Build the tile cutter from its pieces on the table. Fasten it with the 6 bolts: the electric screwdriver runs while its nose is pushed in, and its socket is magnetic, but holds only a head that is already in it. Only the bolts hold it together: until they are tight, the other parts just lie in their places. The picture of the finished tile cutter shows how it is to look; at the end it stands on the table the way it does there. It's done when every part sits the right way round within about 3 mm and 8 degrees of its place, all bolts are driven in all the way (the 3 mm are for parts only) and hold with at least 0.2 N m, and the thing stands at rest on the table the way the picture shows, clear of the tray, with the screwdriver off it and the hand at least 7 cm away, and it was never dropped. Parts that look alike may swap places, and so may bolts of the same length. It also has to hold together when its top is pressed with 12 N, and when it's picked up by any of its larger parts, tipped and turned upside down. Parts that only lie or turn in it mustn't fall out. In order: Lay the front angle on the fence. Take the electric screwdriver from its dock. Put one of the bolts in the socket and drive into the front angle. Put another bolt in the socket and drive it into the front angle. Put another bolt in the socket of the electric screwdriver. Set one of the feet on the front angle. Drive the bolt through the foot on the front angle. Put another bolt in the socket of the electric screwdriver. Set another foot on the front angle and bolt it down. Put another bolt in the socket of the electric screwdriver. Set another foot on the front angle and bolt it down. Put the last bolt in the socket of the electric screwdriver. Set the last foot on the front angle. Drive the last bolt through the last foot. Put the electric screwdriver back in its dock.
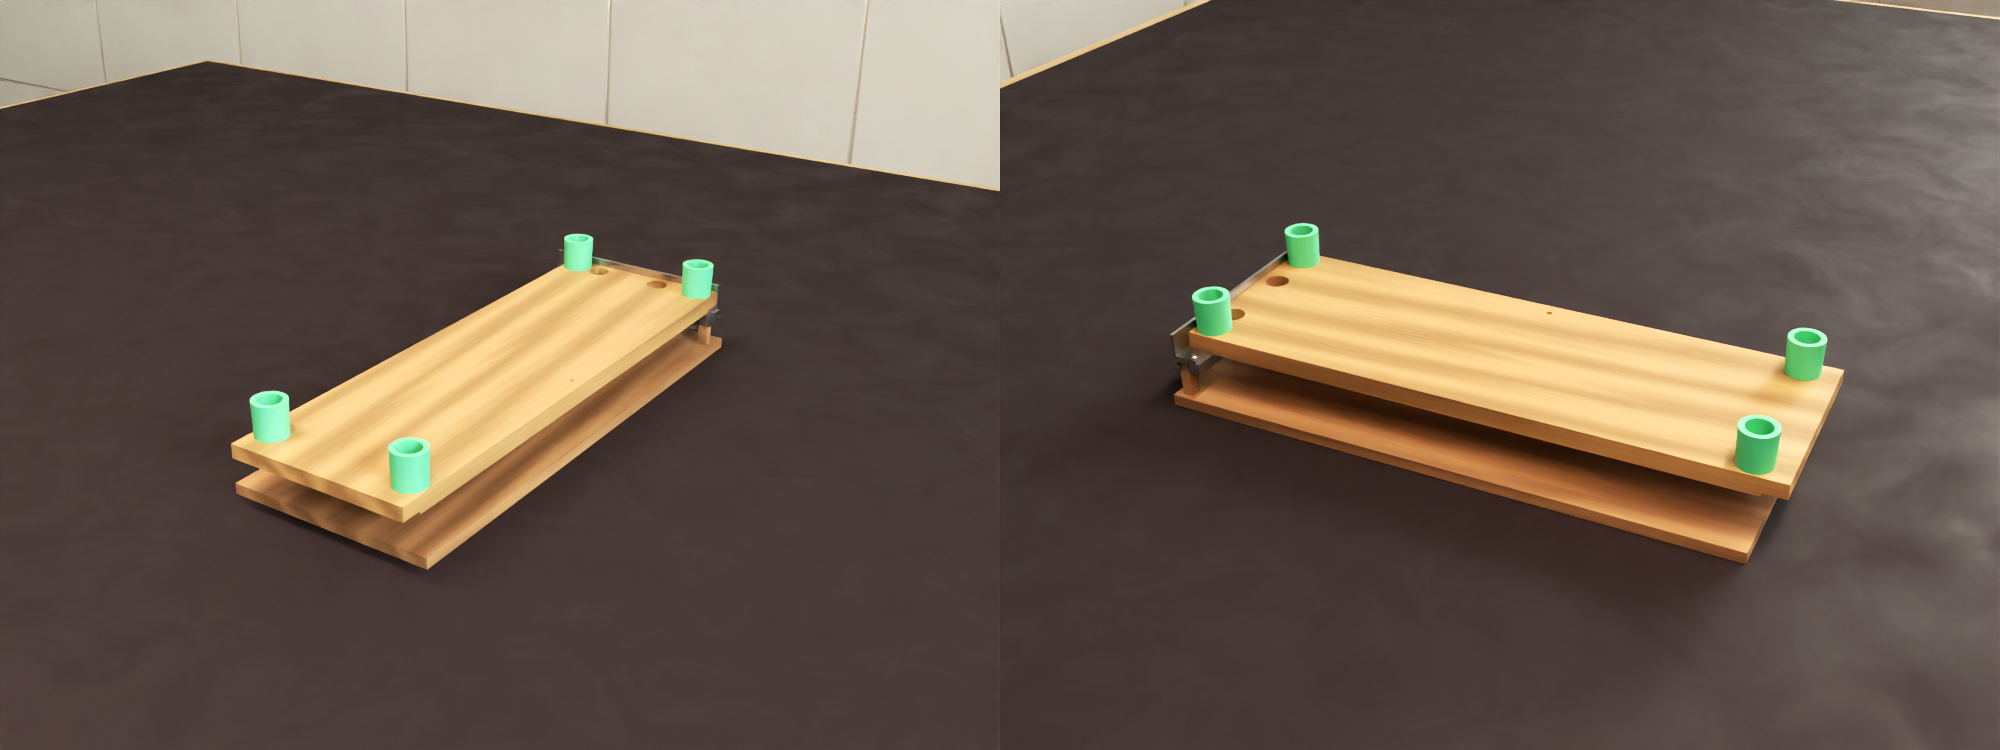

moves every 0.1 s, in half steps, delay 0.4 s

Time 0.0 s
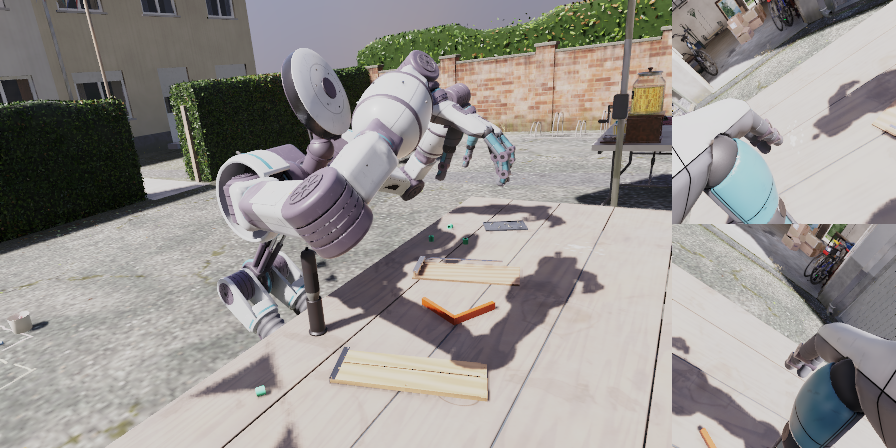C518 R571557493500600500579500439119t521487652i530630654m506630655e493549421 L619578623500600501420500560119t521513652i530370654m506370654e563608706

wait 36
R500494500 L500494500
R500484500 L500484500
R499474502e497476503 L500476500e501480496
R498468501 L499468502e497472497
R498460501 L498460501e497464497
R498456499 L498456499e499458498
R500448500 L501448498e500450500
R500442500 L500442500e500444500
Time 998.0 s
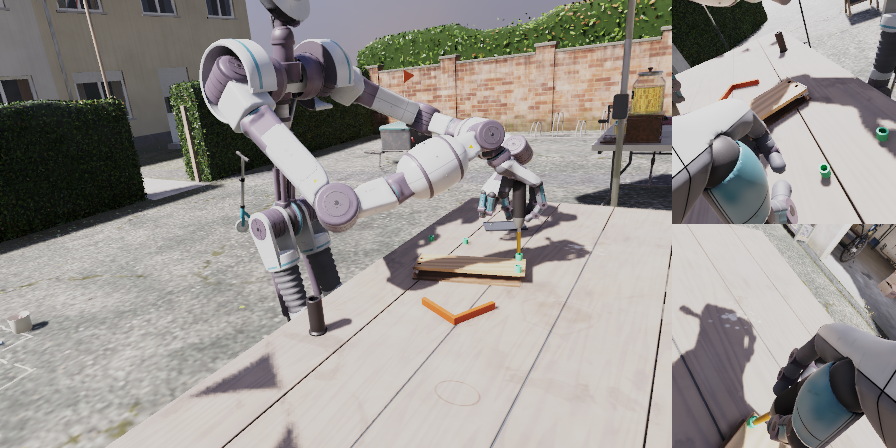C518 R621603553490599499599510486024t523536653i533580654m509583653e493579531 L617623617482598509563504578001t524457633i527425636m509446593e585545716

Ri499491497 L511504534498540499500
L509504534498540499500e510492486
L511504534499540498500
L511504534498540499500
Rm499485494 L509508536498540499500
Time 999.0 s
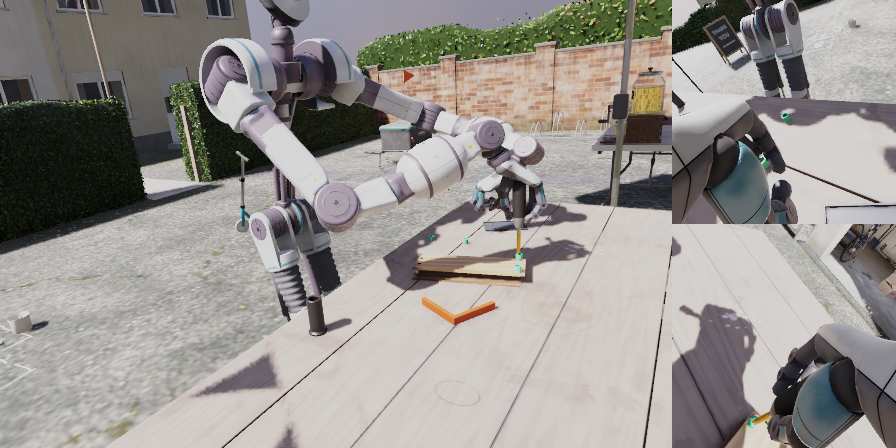C518 R621603553490599499599510486024t522536653i534579653m509583653e493579531 L624625635493599511599505516001t524457633i527425636m509446593e589543710

R439458541521522483500e442524470 L508510538498540499500
R436460543523522484500e441514457 L509512536498540499500
R438462543523522484500e444508456 L511514534498540501500e505484505
R443466541523520485500e448510469 L512524532498536501500e510478503
R446468537522518487500e452506470 L511534530498532499500
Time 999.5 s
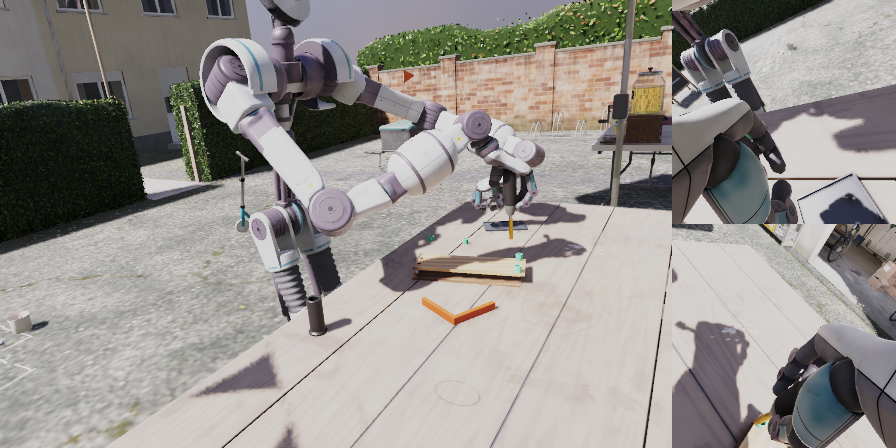C518 R614593558497600508597505478024t522536653i534579653m508583653e488582531 L628628645496600509598506480001t524457633i527425636m509446593e589543709

R457474530517516490500e463504477 L507540521498522499500
R469478521512510493500 L501538511500510500500
R484488512507506496500 L499528502
R495494505
hold
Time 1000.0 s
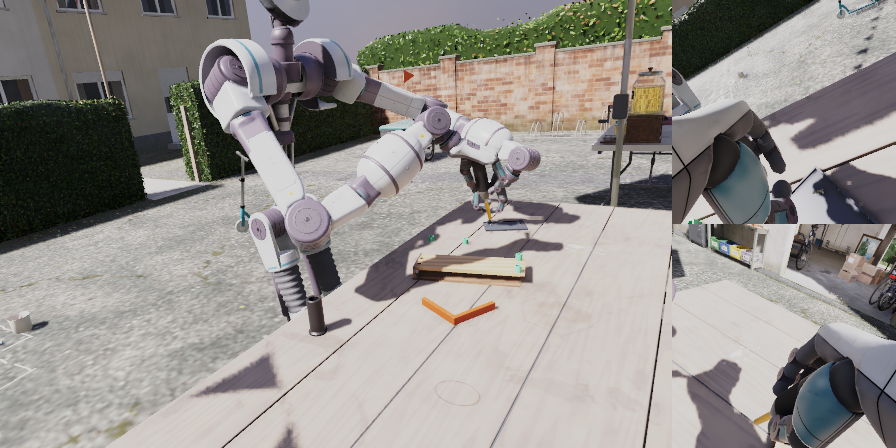C518 R599584570516595527591496459024t522536653i534579653m508583653e472586521 L631634653498600507585505448001t524457633i527425636m509446593e591539710

Rt501525491
hold
hold
hold
hold
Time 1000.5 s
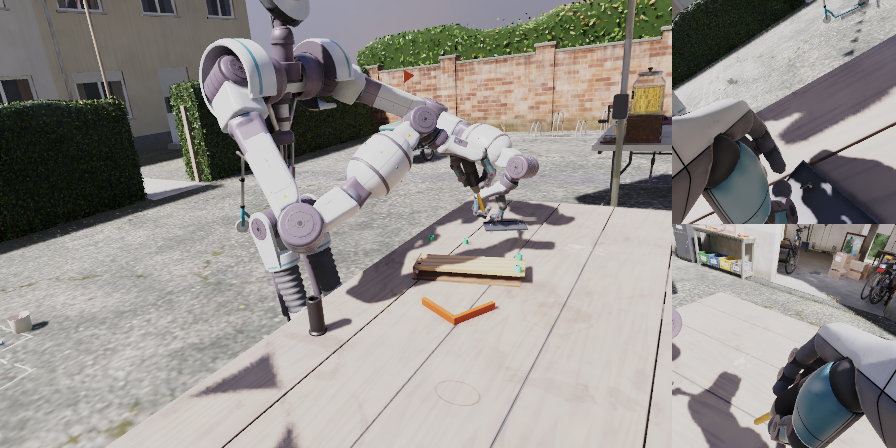C518 R595580573522592531589495454024t522536653i534579653m508583653e469587521 L631639655498600507583505444001t524457633i527425636m509446593e590541709

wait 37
L499500502
L505508505500504500500
L513520512500510500500
L513528512500510500500
L508528508
L503518505
Rm501485494
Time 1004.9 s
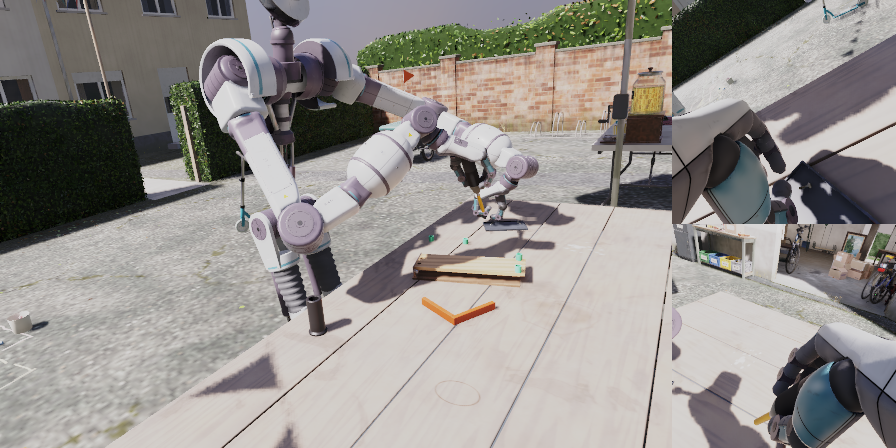C518 R595581573522592531589495454024t522536653i534579653m508583653e469587521 L632640655498600507582505443001t524457633i527425636m509446593e590541708

L500500500
hold
hold
hold
L500500500
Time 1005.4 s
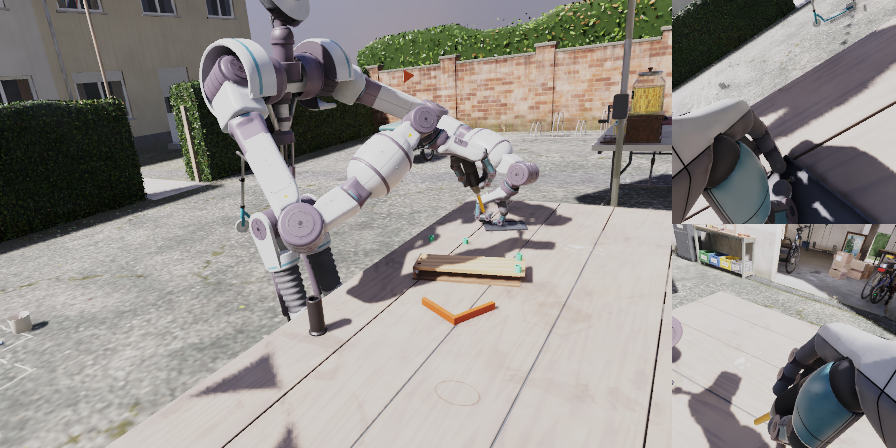C518 R595581573521592531589495454024t522536653i534579653m508583653e469587521 L634646657498600507580506440001t524457633i527425636m509446593e590543706

hold
L500502500
hold
L500502500
hold
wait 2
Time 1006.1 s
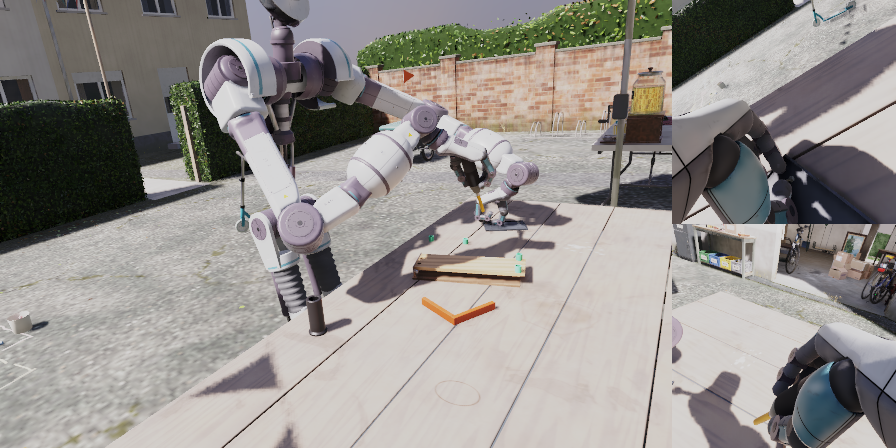C518 R595581573521592531589495454024t522536653i534579653m509583653e469587521 L634646657499600507580505440001t524457633i527425636m509446593e590544706

hold
hold
Le495510505
Rt502526491
L498502501500502500500
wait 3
Rm499484493
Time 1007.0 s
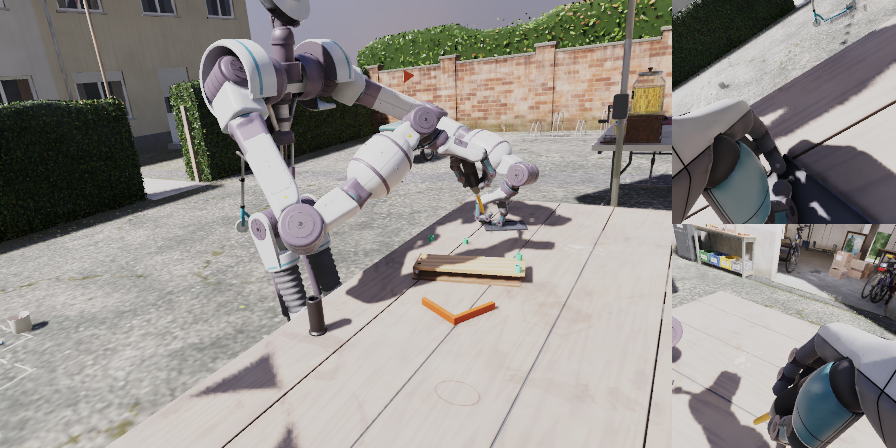C518 R595581573521592532589495454024t522536653i534579653m509583653e469588521 L634646657499600507580505440001t524457633i527426635m509446593e589545707

hold
hold
Li499500500
hold
hold
hold
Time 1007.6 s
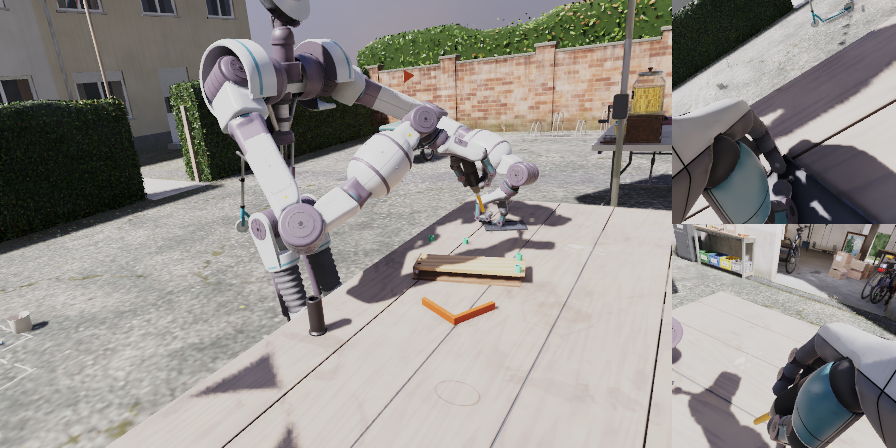C518 R595581573521592531589495454024t523536653i534579653m508583653e469588521 L634646657499600507579505439001t524457633i527426635m509446593e589545707

hold
hold
Li499499500
hold
hold
hold
Li499499501
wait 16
L501502498
L501502496
L501502496
hold
Lt500497500i500504500
Lt500498499i500502499m500500499
Lt501496499i501504498m500500497
Lt501495498i501504498m500501496
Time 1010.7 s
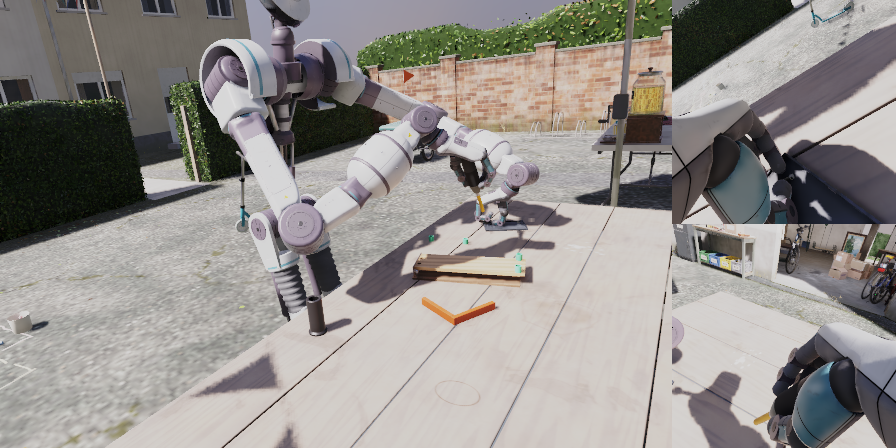C518 R595581573521592531589495454024t523536653i534579653m508583653e469588521 L634646657499600507579506439002t524458633i527425636m509446593e589545706

Lm500501496
L500500500i500503499m500500496
Lt500498500i500502500m500500496
Lt500498500i500502500m500500496
Lm500500496
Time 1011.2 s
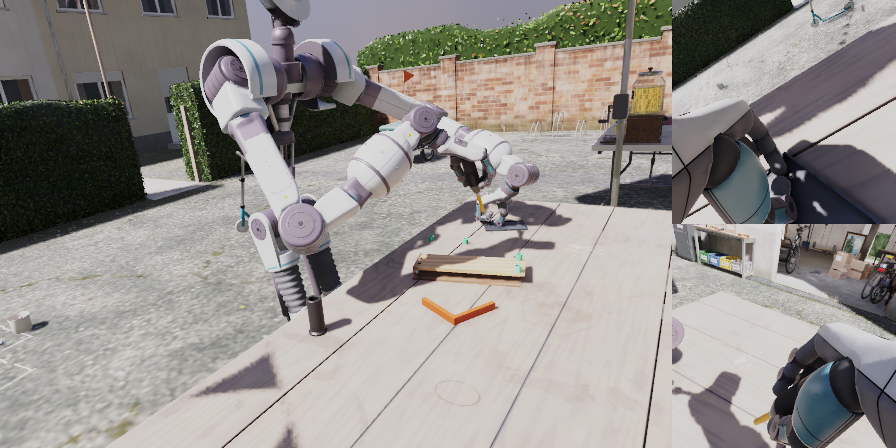C518 R595581573521592531589495454024t523536653i534579653m508583653e469588521 L634646657499600507579505439000t525453632i528430634m509446590e589545706

Lm500500496
Lt500499500i500501500m500499497
hold
Lt499502502i499498502m500499502
Lt500500501i500500501m500500504
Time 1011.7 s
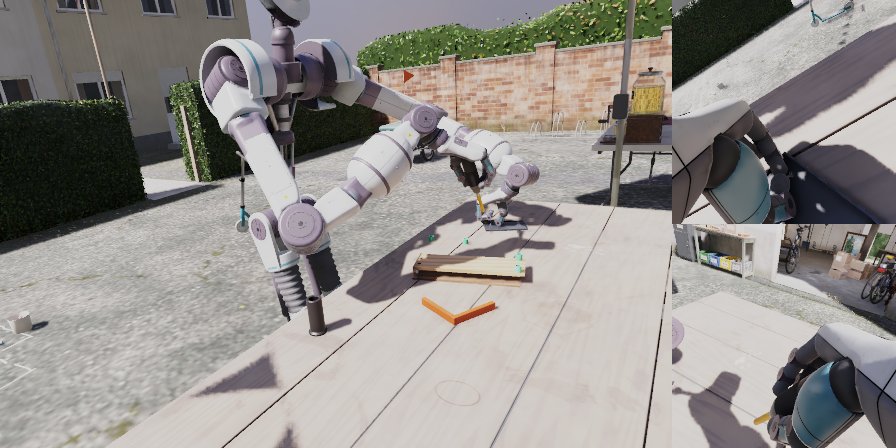C518 R595581573522592531589495454024t523536653i534579653m508583653e469588521 L634646657499600507579505439000t525451631i528432634m509446583e589545706

Rt501525491 Lt500498499i500502499
L500502500t500497499m499500500
Lt500496498i500504498m500500497
Lm500500496
L500502500i501503499m500500496
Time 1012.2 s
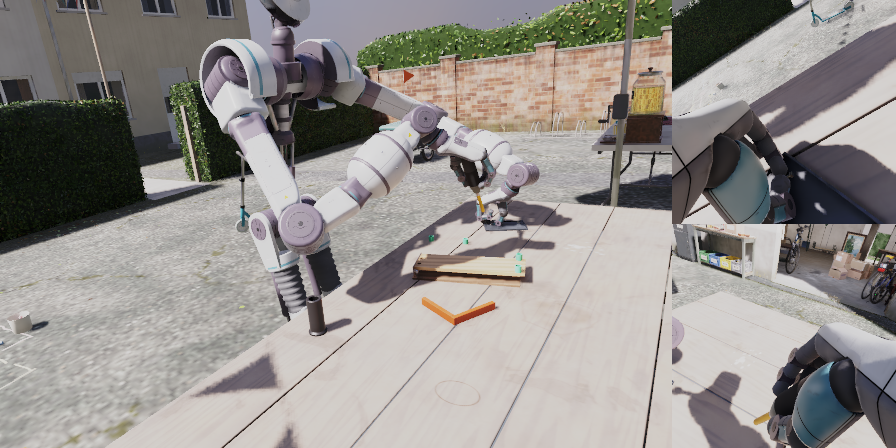C518 R595581573521592531589495454024t523536653i534579653m508583653e469588521 L634646657499600507579505439000t524451633i527432635m509445585e589545706

Lt500499500i500501500
Lm500500501
hold
Lt500498500
Lm500500502
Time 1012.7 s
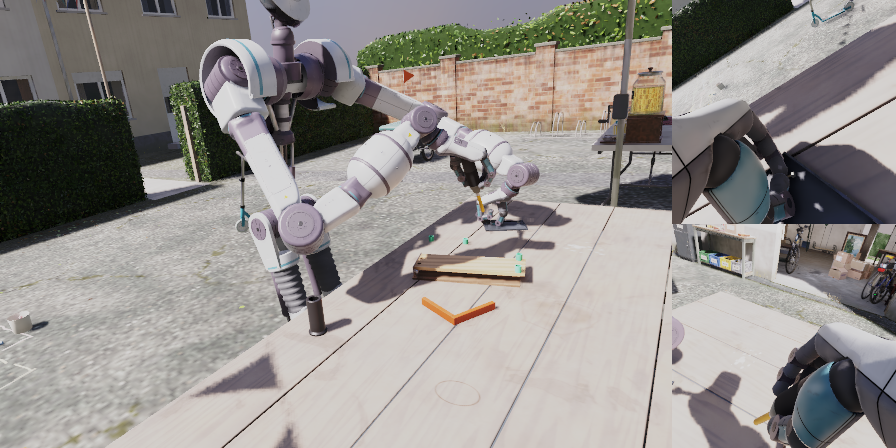C518 R595581573522592531589495454024t523536652i534579653m508583653e469588521 L634646657499600507579505439000t524450632i528434634m509445581e589545706

hold
Lt501498499i501502499
hold
Li500502499
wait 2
Le482528504
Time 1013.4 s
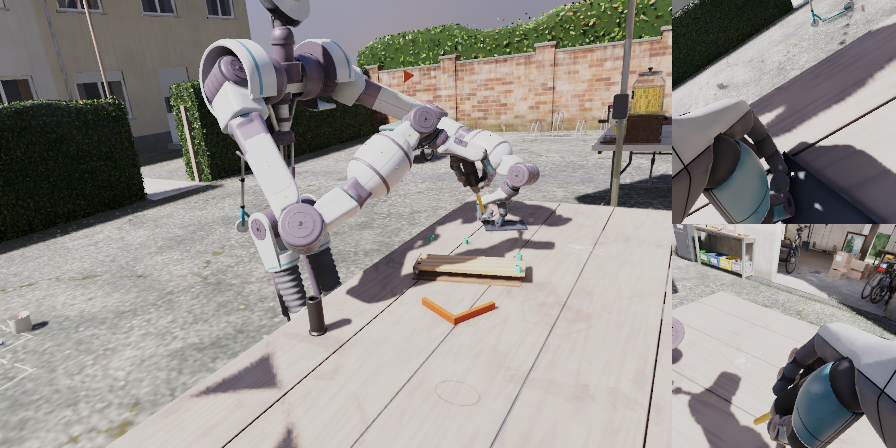C518 R595581573521592531589495454024t523536652i534579653m508583653e469588521 L634646656499600507579505439000t524449632i528433635m509445583e590545706

hold
hold
hold
hold
hold
